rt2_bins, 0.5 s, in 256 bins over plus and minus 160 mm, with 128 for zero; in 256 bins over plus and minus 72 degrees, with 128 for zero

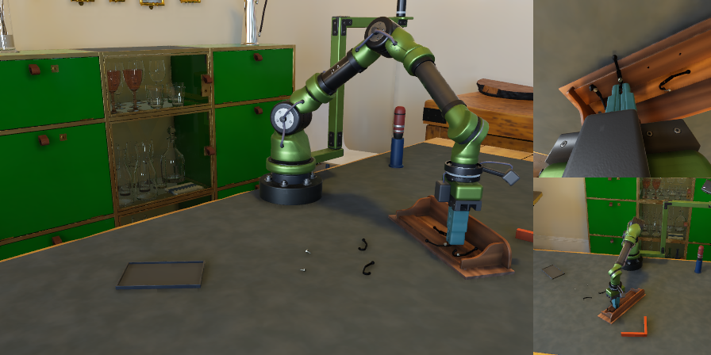R 482 -18 34, 0 0 -100, -72 70 0, 4. Camera 920 -933 443, -71 65 -29, 68 74 0

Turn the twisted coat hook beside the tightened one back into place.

0 127 129 127 129 129 137 255
